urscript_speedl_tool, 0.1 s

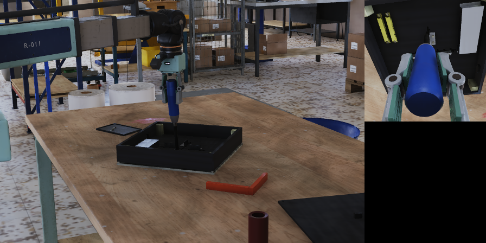R -39 380 1776, 0 100 2, -91 -1 42, 31. Base. Camera 583, -1 25 97, 100 2 0

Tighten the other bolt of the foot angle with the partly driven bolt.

speedl(in_tool([-0.006, 0.009, -0.020, 0.00, 0.00, 0.00]), a=5)
rq_move(198)
set_base([0.000, 0.000, 0.00])
